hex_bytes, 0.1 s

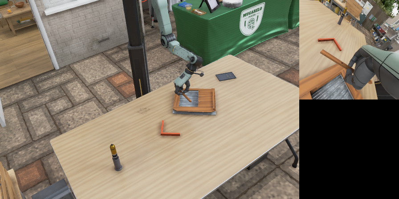R 120 1187 1507, 0 100 -1, -92 0 -38, 0, tips 22 43 128, 25 68 130, 8 53 78, -14 51 70. Base. Camera 1331, -6 63 78, 100 10 0

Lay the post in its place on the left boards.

72C81D8C07FB7FC946FFF800800800800800800800800800800800800800800800
